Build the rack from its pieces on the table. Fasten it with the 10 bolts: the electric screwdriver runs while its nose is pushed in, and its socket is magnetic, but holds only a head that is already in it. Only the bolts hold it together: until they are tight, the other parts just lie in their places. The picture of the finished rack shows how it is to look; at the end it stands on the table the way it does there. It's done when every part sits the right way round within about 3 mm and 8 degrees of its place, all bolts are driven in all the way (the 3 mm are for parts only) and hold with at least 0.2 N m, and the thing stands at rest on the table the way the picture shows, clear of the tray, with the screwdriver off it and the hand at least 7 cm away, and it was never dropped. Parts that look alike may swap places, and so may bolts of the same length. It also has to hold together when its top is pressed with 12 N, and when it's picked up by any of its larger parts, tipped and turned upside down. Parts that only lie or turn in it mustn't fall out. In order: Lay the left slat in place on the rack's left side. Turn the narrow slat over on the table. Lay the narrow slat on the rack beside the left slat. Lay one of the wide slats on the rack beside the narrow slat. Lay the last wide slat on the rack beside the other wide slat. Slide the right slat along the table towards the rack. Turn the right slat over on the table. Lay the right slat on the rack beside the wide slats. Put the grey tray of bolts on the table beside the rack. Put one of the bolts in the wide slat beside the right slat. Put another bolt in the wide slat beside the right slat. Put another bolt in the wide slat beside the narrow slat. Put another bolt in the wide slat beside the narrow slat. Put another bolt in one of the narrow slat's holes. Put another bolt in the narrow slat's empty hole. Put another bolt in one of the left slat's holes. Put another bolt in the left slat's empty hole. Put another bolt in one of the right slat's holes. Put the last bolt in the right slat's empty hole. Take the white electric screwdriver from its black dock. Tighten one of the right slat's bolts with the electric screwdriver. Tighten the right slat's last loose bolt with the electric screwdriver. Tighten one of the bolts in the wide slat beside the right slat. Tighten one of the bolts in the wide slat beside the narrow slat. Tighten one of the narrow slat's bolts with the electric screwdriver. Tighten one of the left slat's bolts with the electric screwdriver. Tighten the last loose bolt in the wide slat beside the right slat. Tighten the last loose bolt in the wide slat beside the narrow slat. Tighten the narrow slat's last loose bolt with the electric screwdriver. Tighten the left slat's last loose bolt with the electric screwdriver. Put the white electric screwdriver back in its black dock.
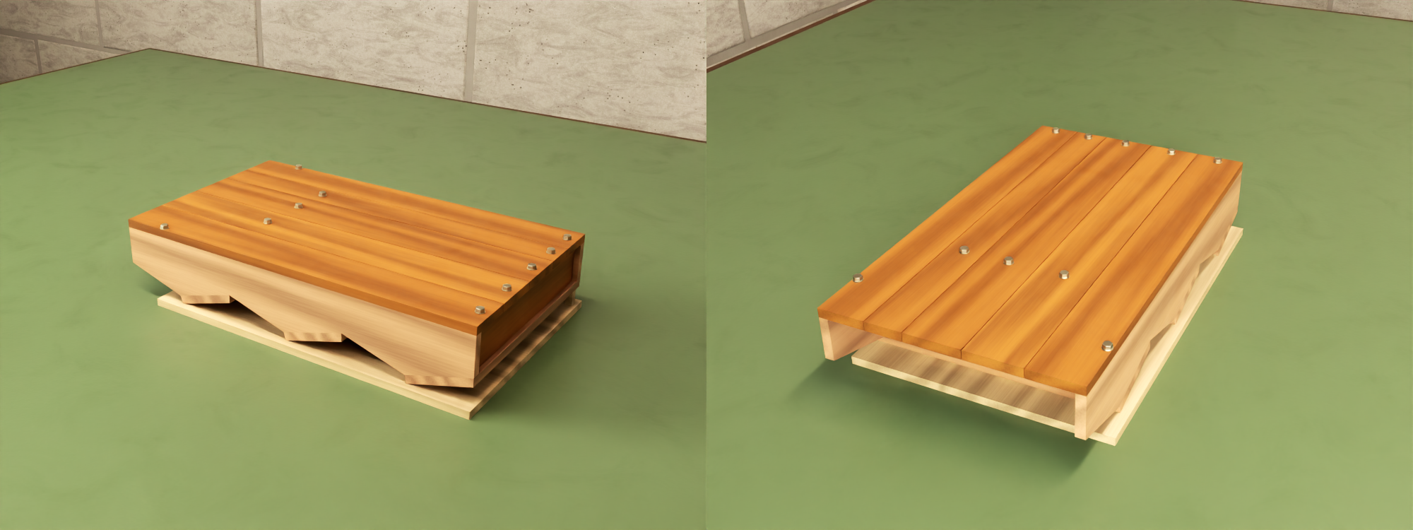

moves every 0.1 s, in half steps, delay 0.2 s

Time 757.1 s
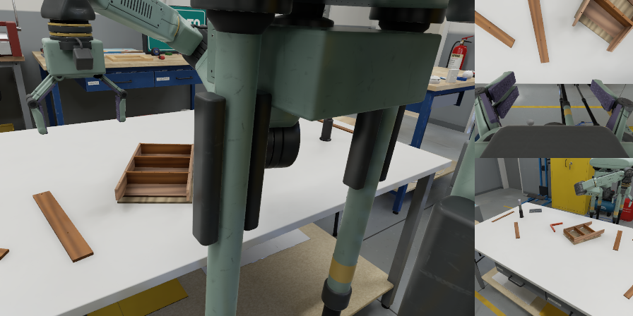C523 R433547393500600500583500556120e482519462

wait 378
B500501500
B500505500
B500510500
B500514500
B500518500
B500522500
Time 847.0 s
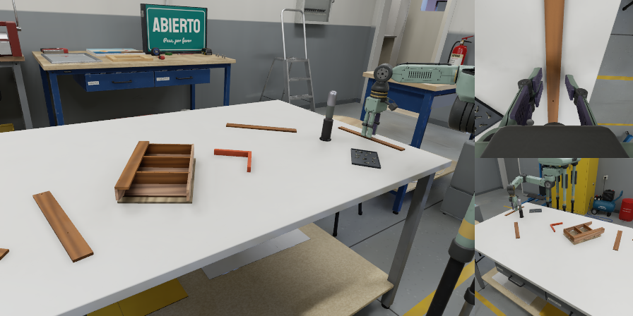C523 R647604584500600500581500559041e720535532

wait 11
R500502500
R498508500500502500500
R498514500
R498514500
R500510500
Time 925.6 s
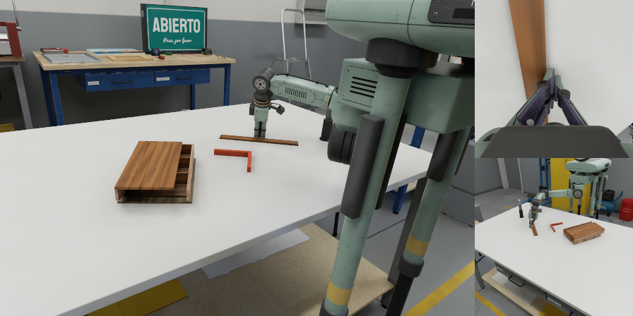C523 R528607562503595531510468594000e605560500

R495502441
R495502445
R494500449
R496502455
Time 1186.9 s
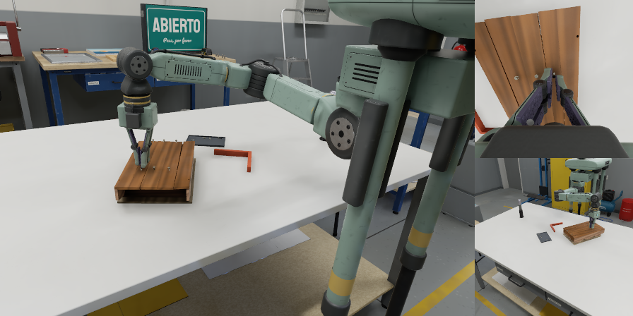C523 R441588451501600500400501503006e520540493

R500504500
R500504500
R500506500
hold
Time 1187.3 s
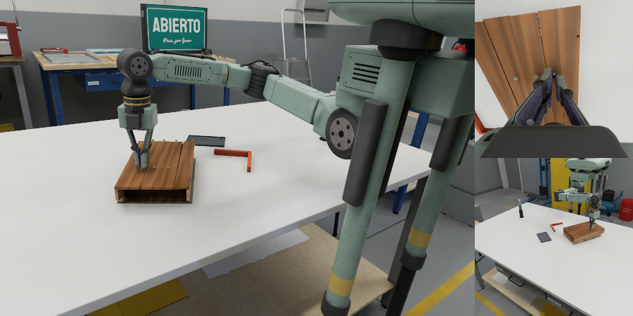C523 R441589451501600500400501503006e520541493

R500502500
hold
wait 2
Re472640481
hold
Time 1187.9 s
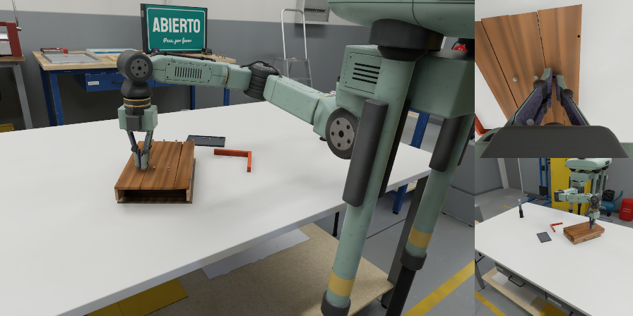C523 R441590451501600500400501503006e520541493

hold
hold
hold
R500502500
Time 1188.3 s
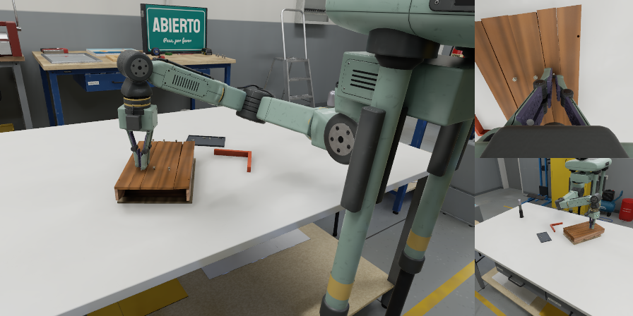C523 R441590451500600500400500503006e516559491

hold
hold
hold
hold
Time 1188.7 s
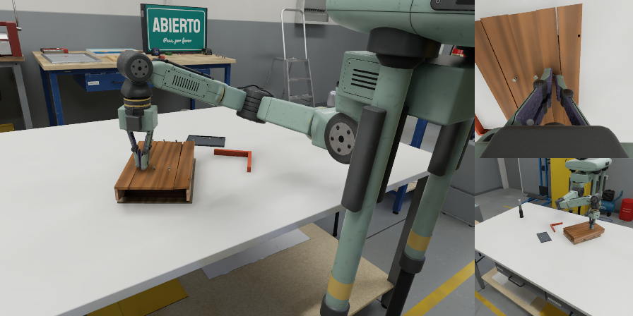C523 R441590451501600500400501503006e516559491

hold
hold
hold
hold
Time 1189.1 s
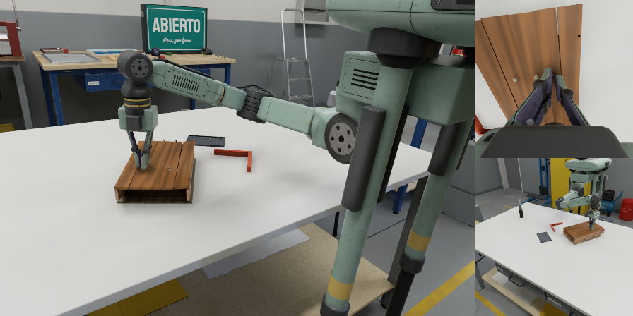C523 R441590451501600500400501503006e516559491

hold
hold
hold
hold
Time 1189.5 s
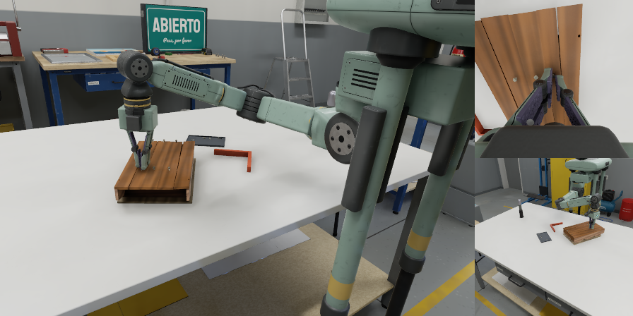C523 R441590451501600500400501503006e516559491

hold
hold
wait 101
R500500500500500500505
hold
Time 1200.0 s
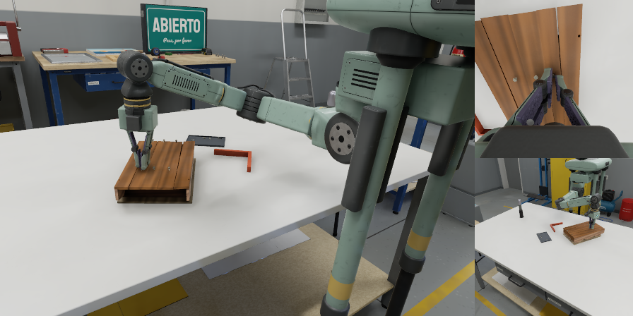C523 R441590451501600500400501503006e516559491

Re504486502
hold
R500498500
R502488502e502478504
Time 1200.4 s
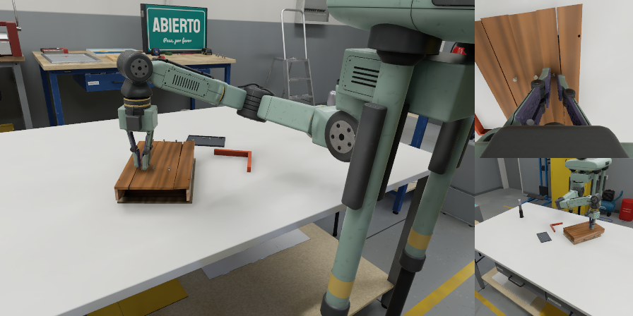C523 R441589451500600500400500503011e516557491

R501470506e507452507
R506464529500506500500e521436514
R509466553500510500500e538426519
R515488580500514500500e556436525
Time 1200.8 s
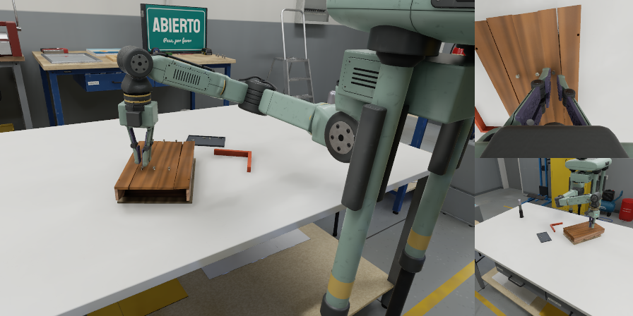C523 R442584453501600500400501504011e518548493

R520500598500516500500e560460525
R521500606498516500500
R523502604498514500500
R525508607500516500500e548504522
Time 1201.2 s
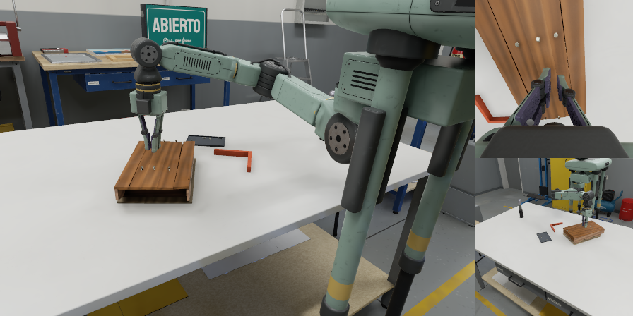C523 R445583472501600500401501515011e530540498

R525510605502516500500
R525510601502516500500
R525512601502516500500
R525508601500516500500e529502509
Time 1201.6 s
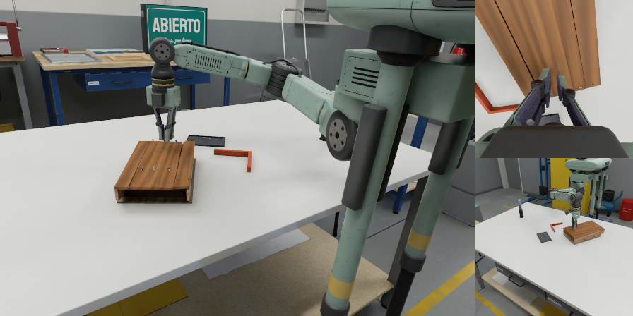C523 R451585494501600499404501526011e539541502

R525506603500518500500
R525506603502518500500
R525508603502516500500
R525510603502516500500e508500503
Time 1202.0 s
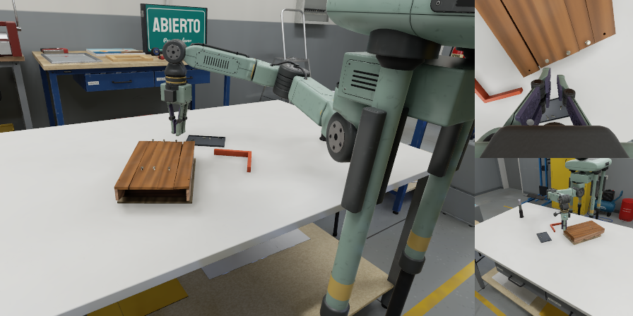C523 R456587515501600499408501538011e543542504

R523514602502516502500
R520524598502516502500
R516538592502518500500
R510552569502512500500
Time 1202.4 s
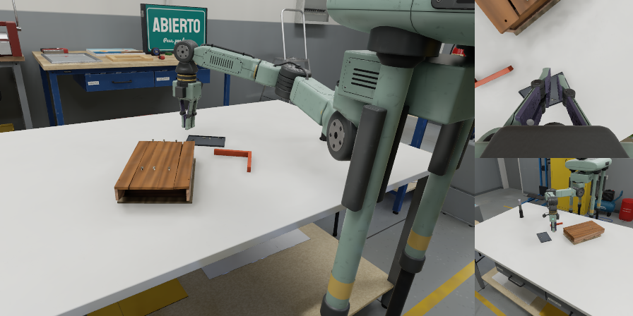C523 R461590537500600499413500549011e544544504

R506560547502506500500e488522499
R504556522
R499542508
R498524500
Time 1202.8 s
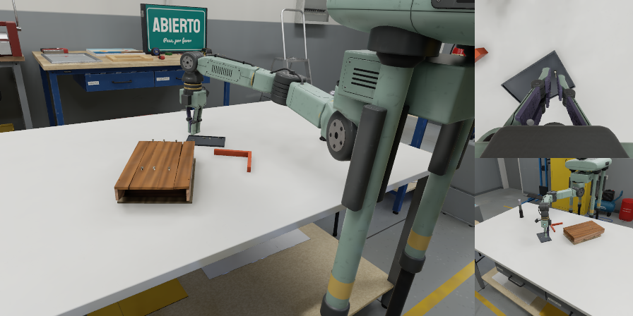C523 R463601548500600499416501554011e541548504

hold
hold
hold
hold
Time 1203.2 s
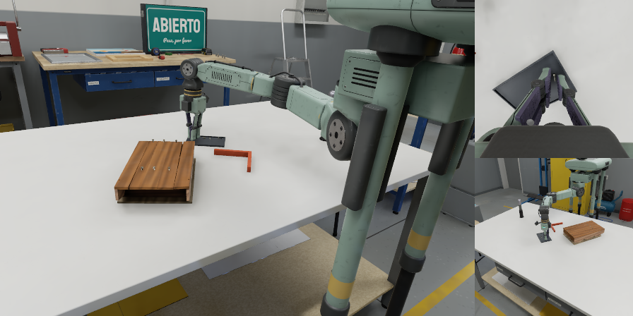C523 R463604548500600500416500554011e541550504

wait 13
R500504502
R502510504
R502514504
R500514502
R500510500
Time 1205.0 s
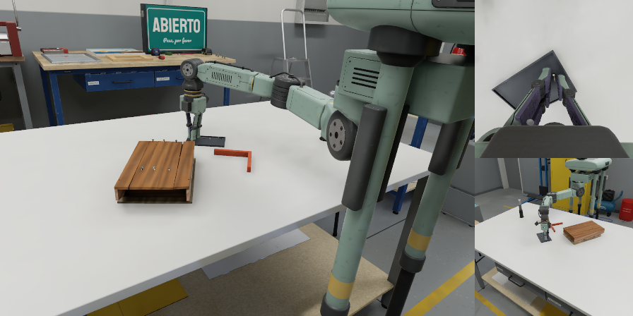C523 R463605548500600500416500554011e541551504

R500506500500500500489
hold
hold
hold
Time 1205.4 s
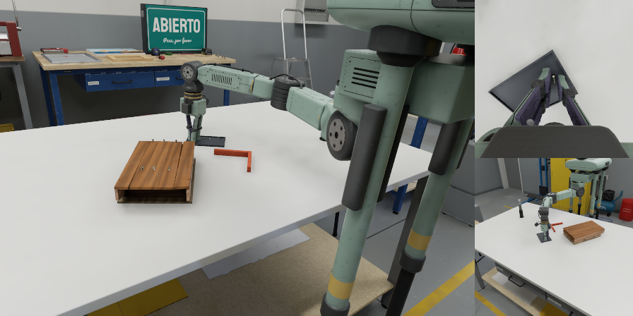C523 R463607548500600500416500554008e541552504

hold
hold
hold
hold
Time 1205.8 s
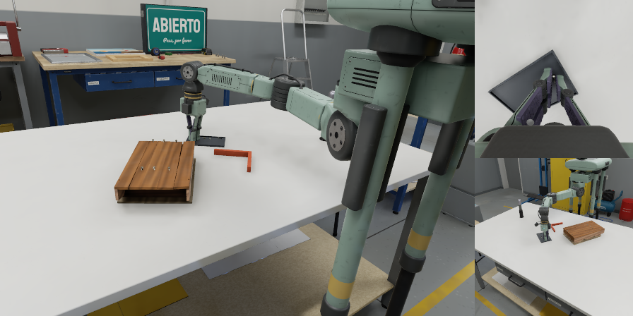C523 R463607548500600500416500554006e541552504

hold
hold
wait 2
Re487570493
hold
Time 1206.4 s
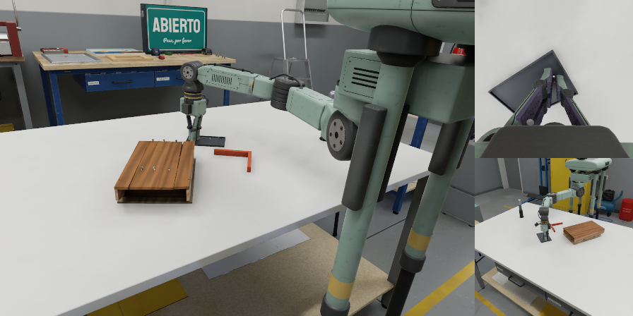C523 R463607548500600500416500554006e541552504

hold
R500502500500500502500
hold
R500502500
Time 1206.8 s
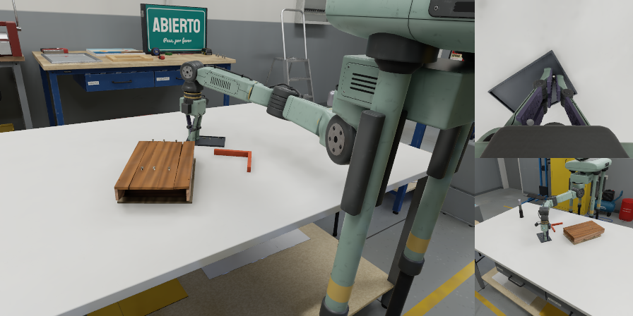C523 R463607548500600500416500554006e540559503

hold
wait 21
R498496498
R498482496
R497466484500496500500
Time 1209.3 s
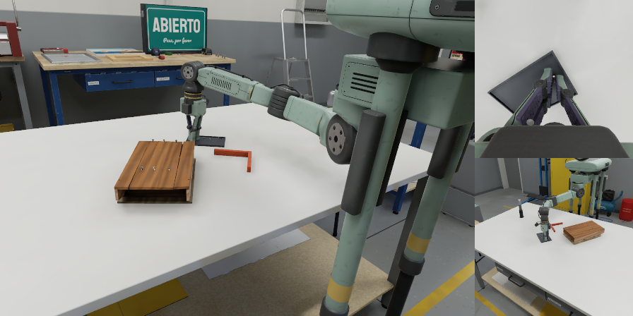C523 R463607548499600500416499554006e540559503

R500456458500488498500
R498458432500480498500
R496462413498476498500e527480508
R496466403498474498500e529458509
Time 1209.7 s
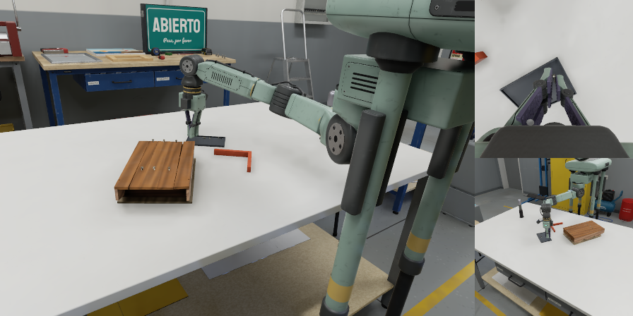C523 R462599540499600500412499547006e543557504

R499466398498472498500e526448504
R499464394498472498500e520446502
R497466395498472498500
R497468397496472498500e503456494
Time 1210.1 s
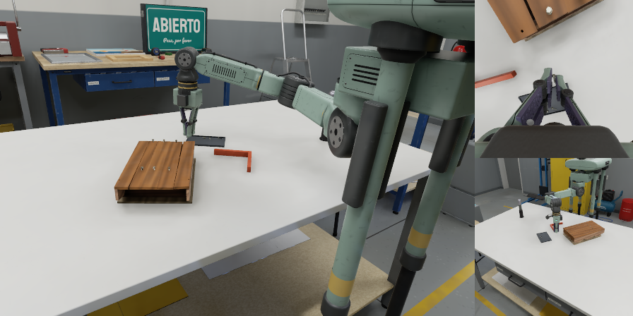C523 R461591519500600501404500529006e549548506

R497466399496472498500e497450492
R498484411498476498500
R496508435498482498500
R495524463498490498500
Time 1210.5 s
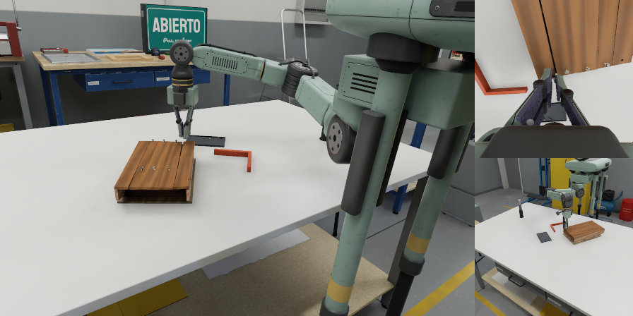C523 R461586499502600501400502510006e549541505

R497526484
R498518498
hold
R500502500
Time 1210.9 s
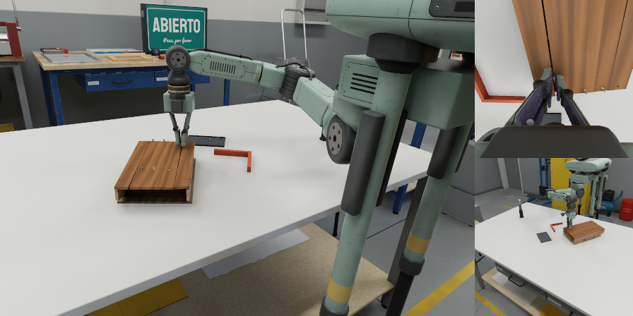C523 R460590494503600500400503505006e547543505

hold
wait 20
R502500500
R504500500
hold
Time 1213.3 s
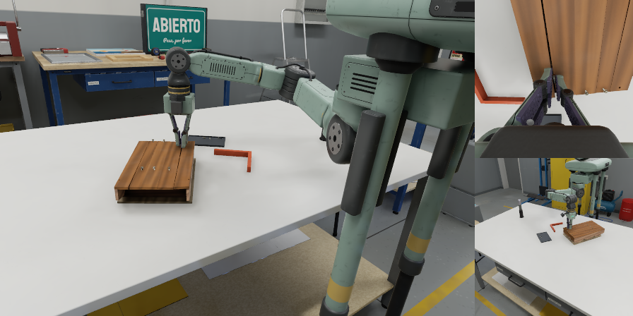C523 R460591494503600500400503505006e548543505

R502500500500500500514
R500500500500500500505
hold
hold
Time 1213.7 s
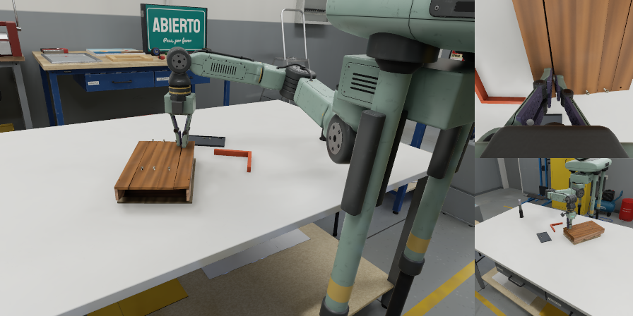C523 R461591494503600500400503505012e548543505

R500500502
R500500504
R499500506
hold
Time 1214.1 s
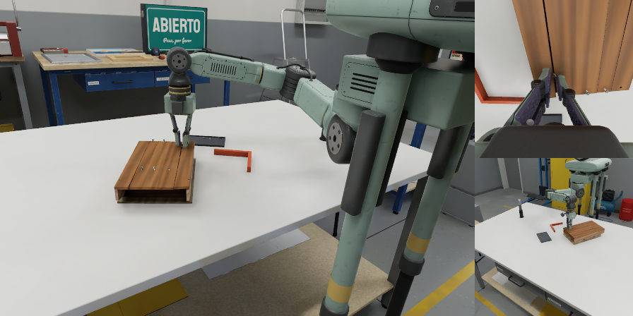C523 R461591494503600500400503505011e548543505

hold
hold
hold
Re482590500
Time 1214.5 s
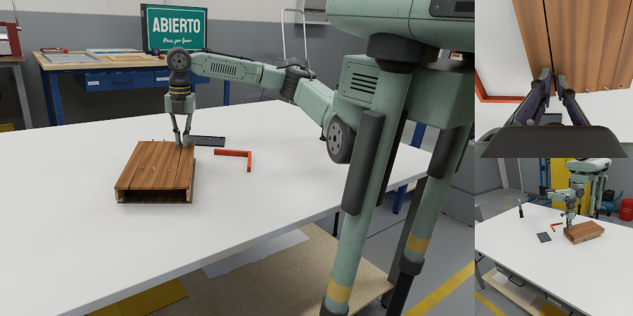C523 R461591495503600500400503505011e548544505

hold
hold
hold
hold
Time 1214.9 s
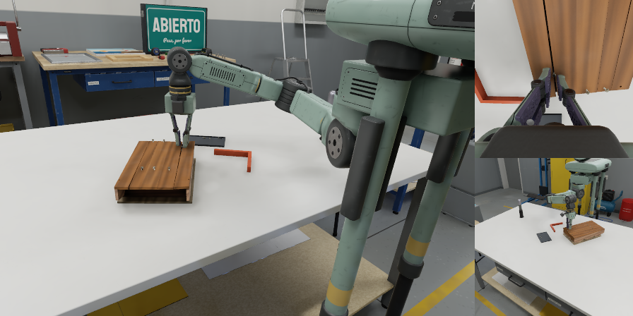C523 R461591495502600500400502505011e546555505

hold
R500502500
hold
hold
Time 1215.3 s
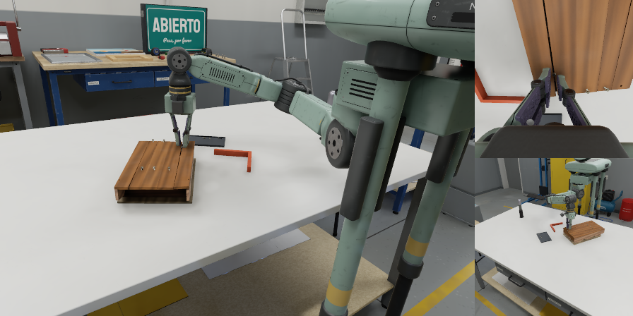C523 R461591495503600500400503505011e546555505

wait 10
R500500498502500500500
R500502498
R500504500
R500506500
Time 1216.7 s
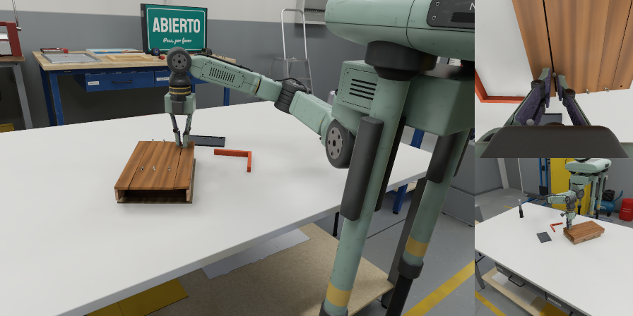C523 R461591494502600501400502505011e546555505

hold
R500504500
hold
hold
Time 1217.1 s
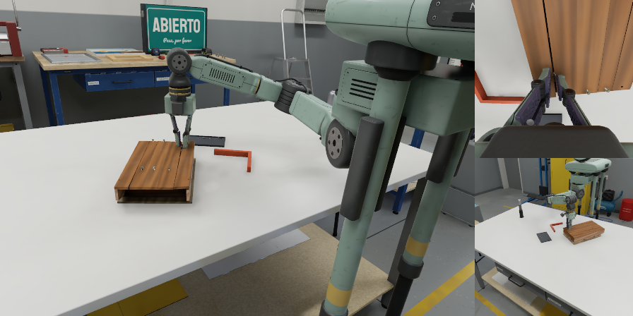C523 R461591495502600501400502505011e546555505

hold
Re488548497
hold
hold
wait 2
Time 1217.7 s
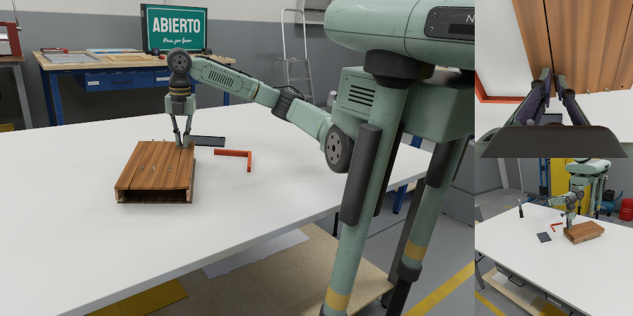C523 R461591495503600501400503505011e544561504

hold
hold
hold
hold
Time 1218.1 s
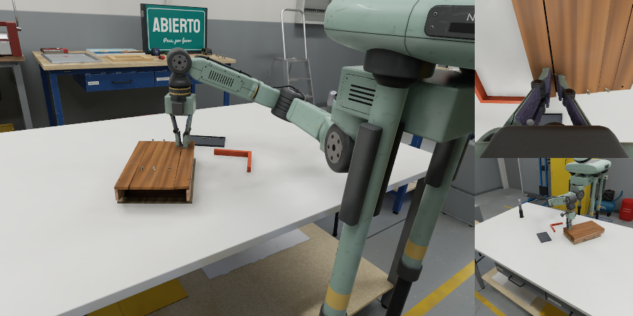C523 R461591495503600501400502505011e544561504

hold
hold
hold
hold
hold
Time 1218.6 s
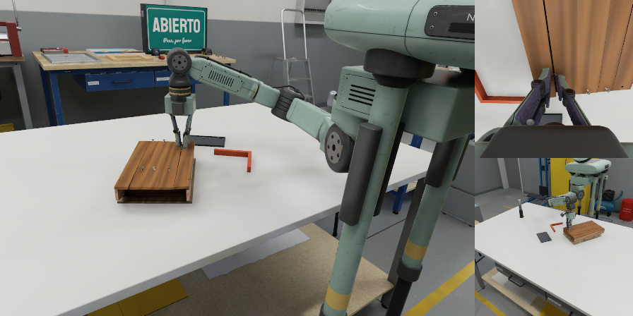C523 R461591495503600501400502505011e544561504

R500504498500500500496
hold
hold
R498502500
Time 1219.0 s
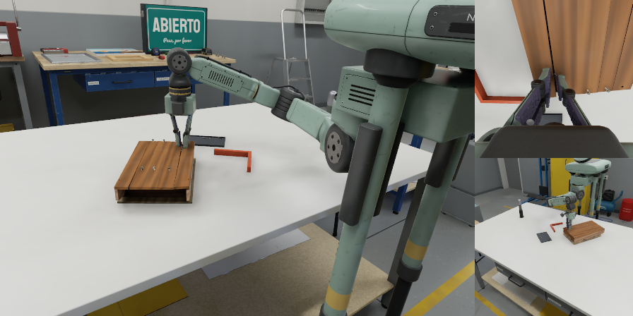C523 R461591494503600501400503505007e544561505

hold
hold
hold
R500498500
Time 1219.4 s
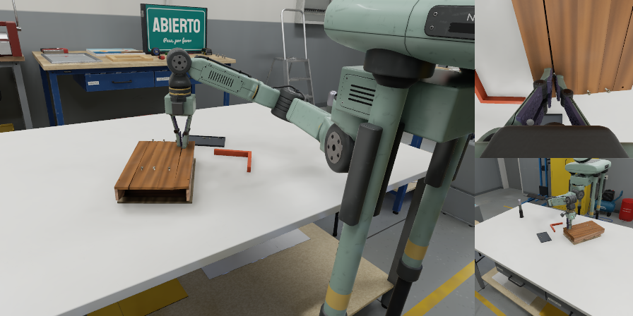C523 R461591494503600501400503505006e544561504

R500494500
R500490500
R498486500
R498482500
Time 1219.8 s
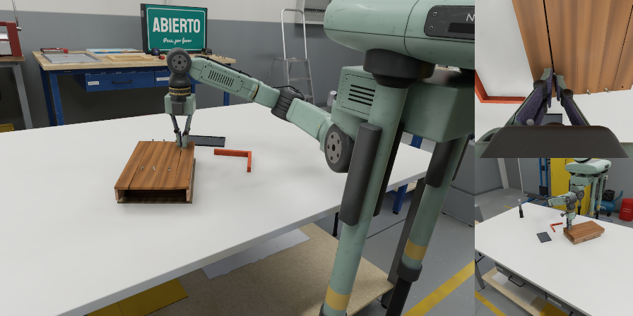C523 R461591494503600501400503505006e544560504

R500484500
hold
hold
R500500500
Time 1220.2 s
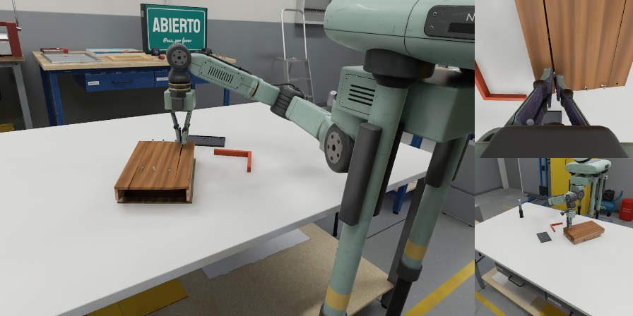C523 R461587494502600501400502505006e543559504

hold
Re490526497
hold
hold
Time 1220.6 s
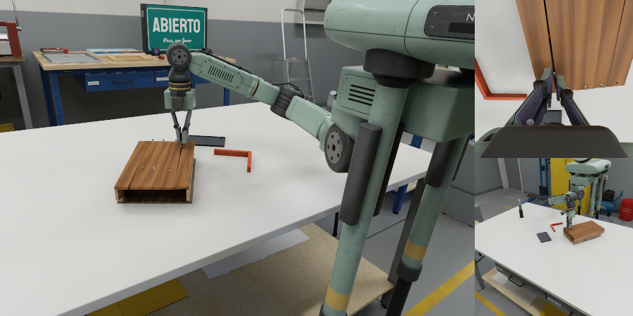C523 R461587494503600501400502505006e542560504

hold
hold
hold
hold
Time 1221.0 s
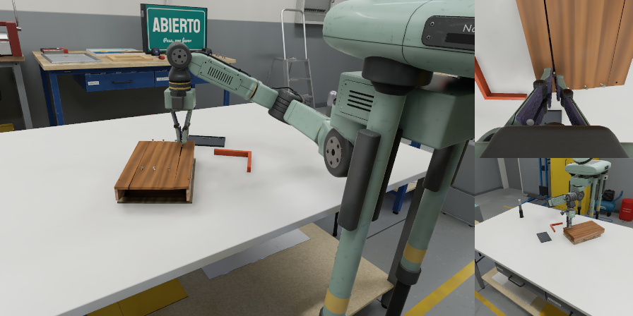C523 R461587494502600501400502505006e542562504

R500500500
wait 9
R498496500
R492486501e500472500
R478478504500500502500e492448495
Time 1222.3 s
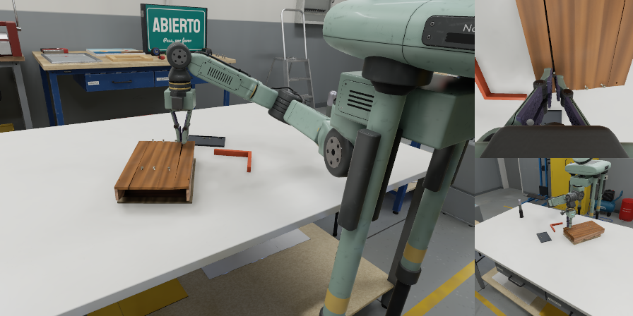C523 R461587494503600501400503505006e542562504

R455478510e479432488
R435486514e460432476
R418488519500498502500e447426467
R414498521500500504500e435454462
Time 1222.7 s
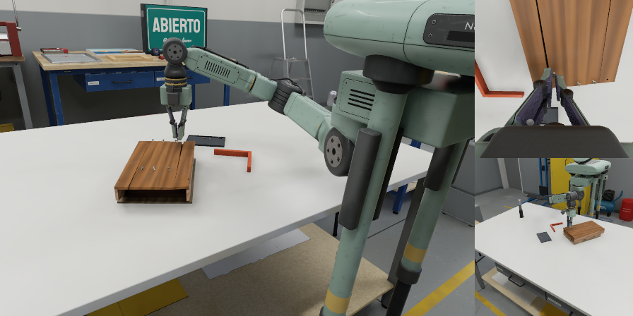C523 R454584496502600501400502505006e537549501

R414500523500500504500
R422504517500500504500
R441508513
R459514508
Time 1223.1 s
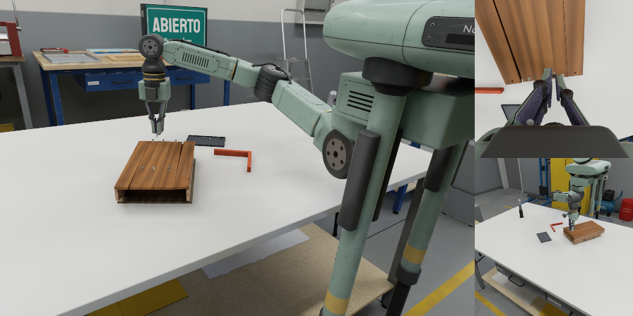C523 R437583500501600499400501505006e522543493

R482520504
R494518501
hold
hold
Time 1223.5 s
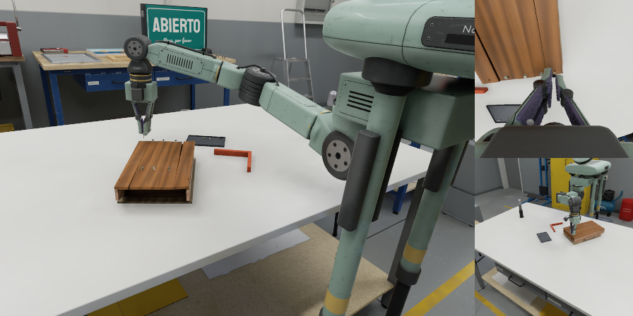C523 R429586501500600500400500505006e517545490

hold
hold
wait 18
R500502502502500498500
R498502502502500496500
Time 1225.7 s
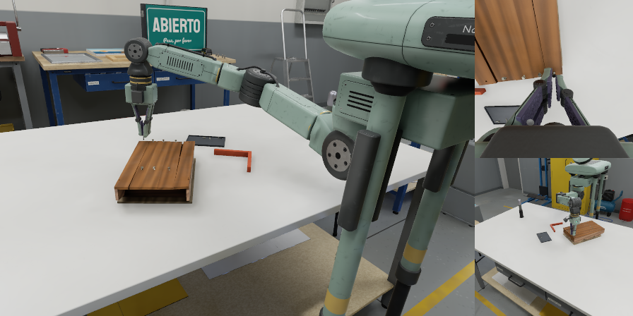C523 R429586501500600500400500505006e517545490

hold
R498500500500500498500
R500504500
R500506500
